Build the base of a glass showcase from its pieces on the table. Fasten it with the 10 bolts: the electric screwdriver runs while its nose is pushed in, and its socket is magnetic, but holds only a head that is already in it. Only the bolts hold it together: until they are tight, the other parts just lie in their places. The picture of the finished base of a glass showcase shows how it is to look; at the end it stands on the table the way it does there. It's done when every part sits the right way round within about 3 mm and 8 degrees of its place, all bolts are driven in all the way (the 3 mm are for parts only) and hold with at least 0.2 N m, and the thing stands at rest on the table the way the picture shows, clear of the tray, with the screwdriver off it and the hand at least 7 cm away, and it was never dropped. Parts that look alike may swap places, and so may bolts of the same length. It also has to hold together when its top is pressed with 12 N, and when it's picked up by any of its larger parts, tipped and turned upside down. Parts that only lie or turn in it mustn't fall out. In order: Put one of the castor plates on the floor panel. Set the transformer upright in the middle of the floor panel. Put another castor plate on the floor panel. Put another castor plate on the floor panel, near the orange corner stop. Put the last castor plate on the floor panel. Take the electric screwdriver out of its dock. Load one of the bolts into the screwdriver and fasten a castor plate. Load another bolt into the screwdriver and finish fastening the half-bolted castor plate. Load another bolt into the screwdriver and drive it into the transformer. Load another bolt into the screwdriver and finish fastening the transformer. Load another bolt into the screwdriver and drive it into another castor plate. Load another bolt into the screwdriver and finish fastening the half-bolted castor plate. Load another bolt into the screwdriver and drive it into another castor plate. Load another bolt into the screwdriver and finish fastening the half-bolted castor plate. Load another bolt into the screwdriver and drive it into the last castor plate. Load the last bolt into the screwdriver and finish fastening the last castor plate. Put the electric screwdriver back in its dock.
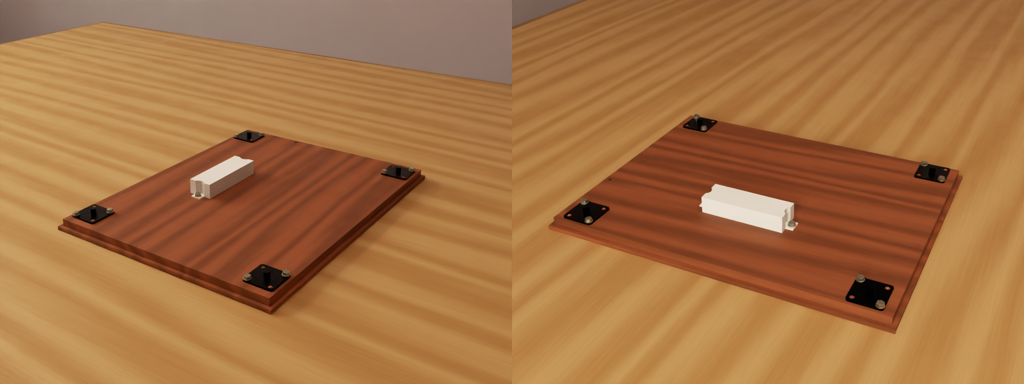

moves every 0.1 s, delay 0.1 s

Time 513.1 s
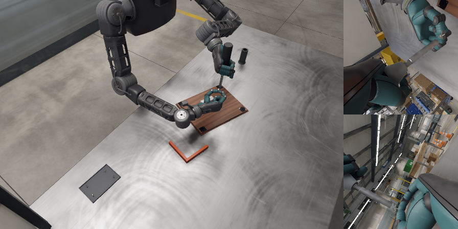C550 R553696449542476588590498457000t518539606i520551608m507545562r490543556e439706470 L567662439589522460545467583000t537435601i520465572m505466571r491470567e577669551

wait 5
Lr500488481
hold
hold
Rt500505497
hold
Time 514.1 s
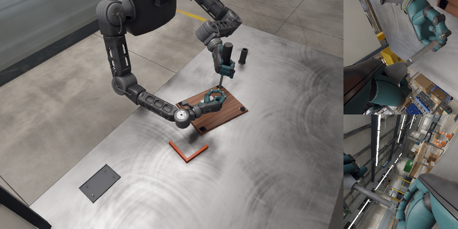C550 R553696449542476588590498457000t519539606i520551608m507545562r490543556e439706470 L567662439589522460545467583000t537435601i520465572m506466571r491470568e577669551

Lt497495498
hold
hold
Lt497494497
Lr499488481
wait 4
Lt497494496
hold
hold
L500499501500498501500
L501499503500493501500
L502498506500486501500
